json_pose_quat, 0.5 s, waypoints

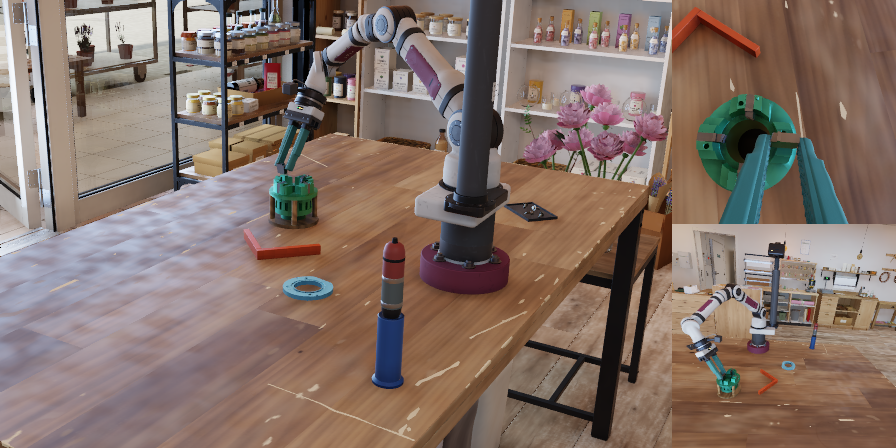R 486 -109 123, 11 48 -87, 97 -23 0, 24. Camera -580 1514 665, 47 -82 -33, -86 -51 3
{"arm": {"position": [0.486, -0.109, 0.123], "rotation": [0.158, -0.758, -0.600, -0.201], "gripper": 0.024}}

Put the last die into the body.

{"arm": {"position": [0.486, -0.108, 0.118], "rotation": [0.158, -0.758, -0.601, -0.201], "gripper": 0.000}}
